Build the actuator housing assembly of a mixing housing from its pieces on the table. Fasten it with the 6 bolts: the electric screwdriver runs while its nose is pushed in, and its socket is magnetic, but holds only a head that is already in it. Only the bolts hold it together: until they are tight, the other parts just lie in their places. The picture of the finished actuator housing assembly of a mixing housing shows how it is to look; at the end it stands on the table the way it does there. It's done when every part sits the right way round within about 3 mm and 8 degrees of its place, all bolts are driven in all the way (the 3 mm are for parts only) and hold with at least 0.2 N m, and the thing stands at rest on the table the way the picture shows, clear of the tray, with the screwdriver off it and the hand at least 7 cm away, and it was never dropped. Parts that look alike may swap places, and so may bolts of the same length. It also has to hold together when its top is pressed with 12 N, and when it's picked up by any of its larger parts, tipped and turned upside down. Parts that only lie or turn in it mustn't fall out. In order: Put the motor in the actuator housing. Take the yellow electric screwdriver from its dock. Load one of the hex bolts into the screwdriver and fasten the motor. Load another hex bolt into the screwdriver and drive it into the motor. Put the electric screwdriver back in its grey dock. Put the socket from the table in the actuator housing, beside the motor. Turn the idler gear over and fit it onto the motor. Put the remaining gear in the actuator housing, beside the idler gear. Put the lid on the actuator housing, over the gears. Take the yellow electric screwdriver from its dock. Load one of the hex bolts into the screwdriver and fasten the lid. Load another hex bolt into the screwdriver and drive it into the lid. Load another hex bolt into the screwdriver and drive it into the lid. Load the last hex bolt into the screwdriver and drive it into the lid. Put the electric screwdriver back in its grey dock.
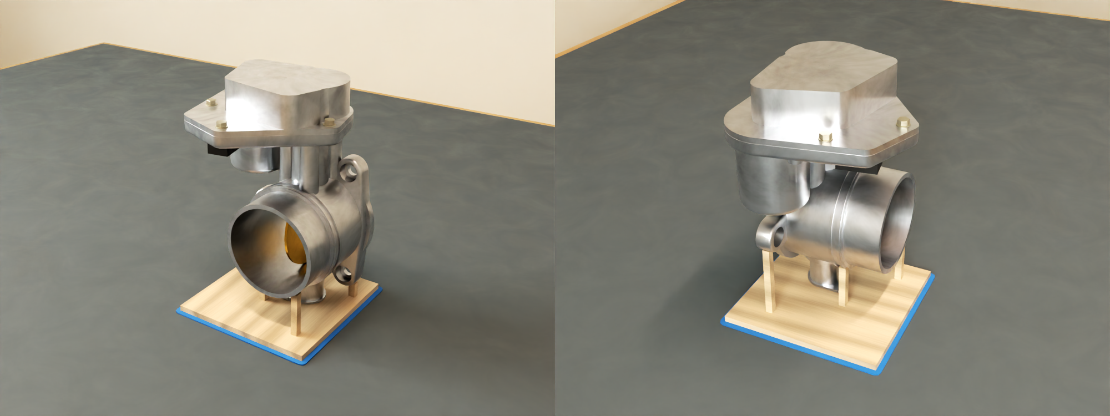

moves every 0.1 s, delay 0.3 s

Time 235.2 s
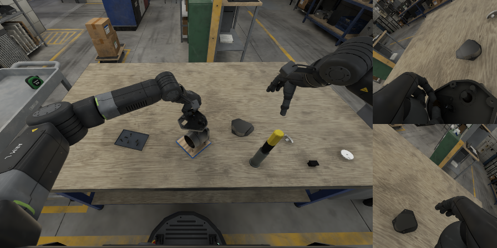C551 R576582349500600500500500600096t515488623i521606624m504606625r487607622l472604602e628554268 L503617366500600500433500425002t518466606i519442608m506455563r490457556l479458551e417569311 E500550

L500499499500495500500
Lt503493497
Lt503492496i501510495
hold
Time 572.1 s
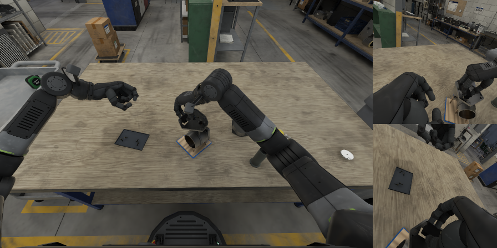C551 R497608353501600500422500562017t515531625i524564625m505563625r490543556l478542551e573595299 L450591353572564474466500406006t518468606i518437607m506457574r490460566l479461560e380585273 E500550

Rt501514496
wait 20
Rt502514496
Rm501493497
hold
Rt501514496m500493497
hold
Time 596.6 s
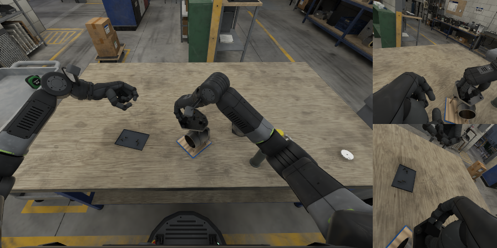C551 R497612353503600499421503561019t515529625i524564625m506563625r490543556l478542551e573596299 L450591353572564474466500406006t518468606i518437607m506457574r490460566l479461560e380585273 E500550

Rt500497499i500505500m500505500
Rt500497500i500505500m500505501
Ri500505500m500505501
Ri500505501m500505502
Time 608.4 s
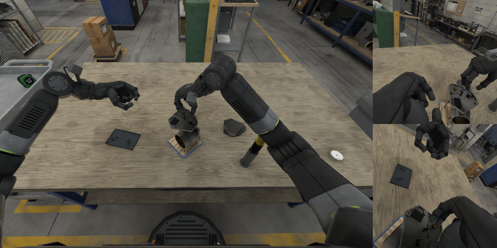C551 R498600353502600499421502561029t515525624i524569625m506569625r490540566l479539559e573590302 L451591353572564474466500406006t518468606i518437607m506457574r490460566l479461560e381585274 E500550

hold
hold
hold
hold
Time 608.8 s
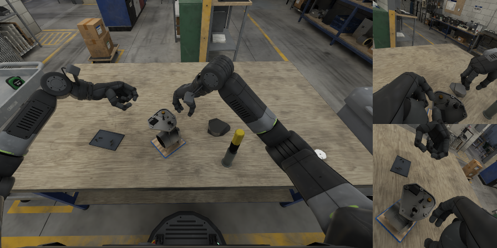C551 R496600353502600499421502561029t515525624i523569625m506569625r490540566l479539559e568590303 L449591353572564474466500406006t518468606i518437607m506457574r490460566l479461560e377585273 E500550

hold
hold
hold
hold
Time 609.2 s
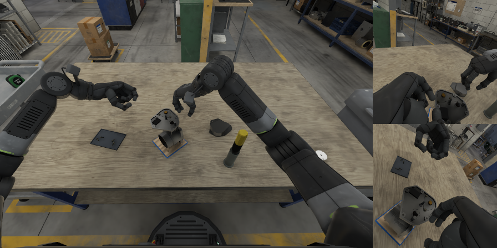C551 R497600353503600499421503561029t515525624i523569625m506569625r490540566l479539559e572590303 L450591353572564474466500406006t518468606i518437607m506457574r490460566l479461560e381585273 E500550

hold
hold
hold
hold
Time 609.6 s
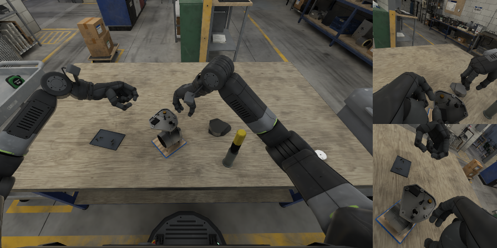C551 R497600353503600499421503561029t515525624i523569625m506569625r490540566l479539559e572590303 L450591353572564474466500406006t518468606i518437607m506457574r490460566l479461560e380585273 E500550

hold
hold
hold
hold
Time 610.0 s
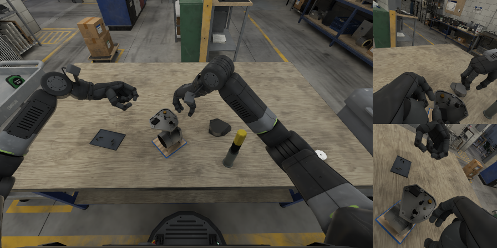C551 R497600353503600499421503561029t515525624i523569625m506569625r490540566l479539559e572590303 L450591353572564474466500406006t518468606i518437607m506457574r490460566l479461560e380585273 E500550

hold
Rt500498500i500502500m500502500
R507497498t500493500i500508500m500507500
R515495497500501500500t500487500i500513500m500512500
R528492495500503500500t500484500i500516500m500516500
R538490494500504500500t500487500i500512500
R548488493500504500500m500507500
R553487493500504500500
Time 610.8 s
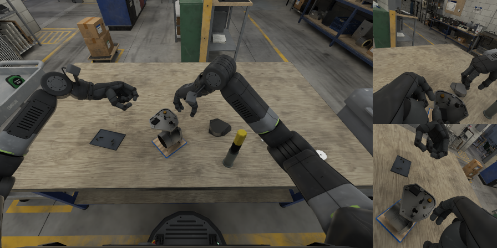C551 R499599352503600499421503561044t515518624i524577625m506576625r490540566l479539559e574590302 L450591353572564474466500406006t518468606i518437607m506457574r490460566l479461560e380585273 E500550

R556486493500505500500
R556486492500505500500
R557486492500505500500
R556486492500505500500
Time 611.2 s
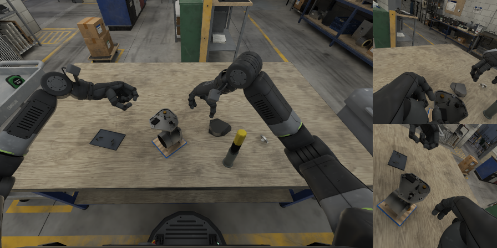C551 R515595350502600499424502565068t515505624i524588625m506588625r490540566l479539559e585590298 L450591353572564474466500406006t518468606i518437607m506457574r490460566l479461560e380585273 E500550

R558488493500505500500
R559493493500505500500
R558503493500505500500
R555514493500505500500
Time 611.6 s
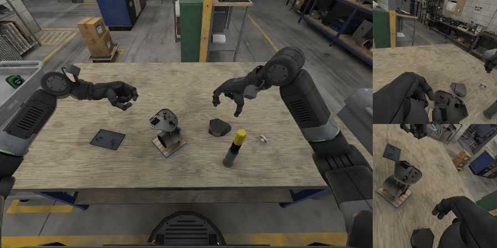C551 R539589347502600500430502571068t515505624i524588625m506588625r490540566l479539559e603586287 L450591353572564474466500406006t518468606i518437607m506457574r490460566l479461560e380585273 E500550

R553521493500505500500
R551523494500505500500
R551522494500505500500e519499462
R552522494500505500500
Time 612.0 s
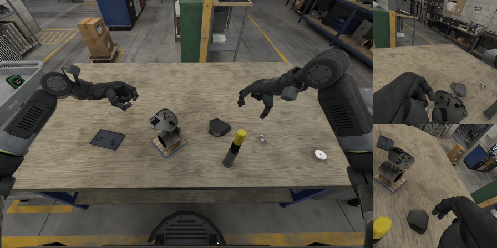C551 R561592345502600500435501576068t515505624i524588625m506588625r490540566l479539559e616585273 L450591353572564474466500406006t518468606i518437607m506457574r490460566l479461560e380585274 E500550

R552522494500505500500
R550522493500505500500
R549523492500505500500
R550523491500505500500
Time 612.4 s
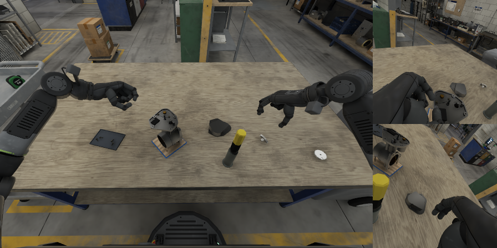C551 R581601343501600500440501580068t515505624i524588625m506588625r490540566l479539559e623584258 L450591353572564474466500406006t518468606i518437607m506457574r490460566l479461560e380585274 E500550

R551523492500505500500
R552523493500505499500
R552523494500505499500
R551523495500505500500
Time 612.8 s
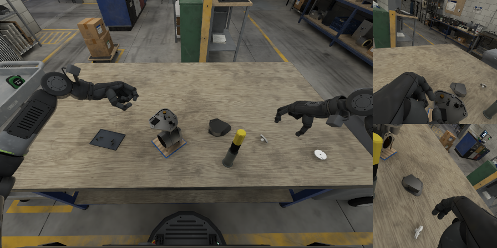C551 R601610340500600500445501584068t515505624i524588625m506588625r490540566l479539559e626582247 L450591353572564474466500406006t518468606i518437607m506457574r490460566l479461560e380585274 E500550

R551524495500505500500
R551525494500505500500
R551524493500505499500
R550524493500505499500
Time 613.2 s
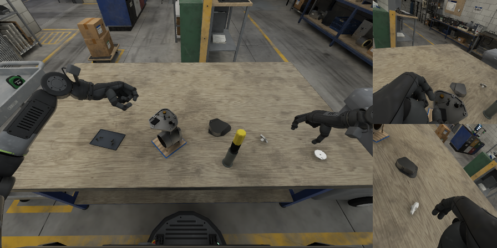C551 R621620338500600500451500587068t515505624i524588625m506588625r490540566l479539559e626583243 L450591353572564474466500406006t518468606i518437607m506457574r490460566l479461560e380585274 E500550

R551523494500505499500
R549524495500505500500
R539527496500504500500
R524531498
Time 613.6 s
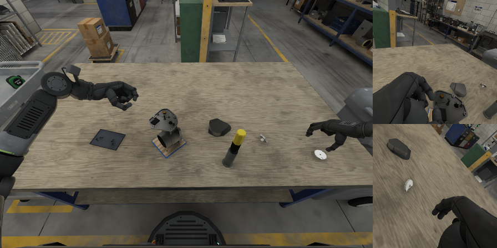C551 R639628336500600500456500590068t515505624i524588625m506588625r490540566l479539559e625584244 L450591353572564474466500406006t518468606i518437607m506457574r490460566l479461560e380585274 E500550

R511530499
R503524500
R500514500
R499506500
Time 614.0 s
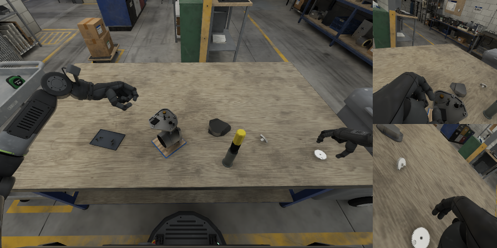C551 R655641334499600500460500592068t515505624i524588625m506588625r490540566l479539559e623587252 L450591353572564474466500406006t518468606i518437607m506457574r490460566l479461560e379585274 E500550

hold
hold
hold
hold
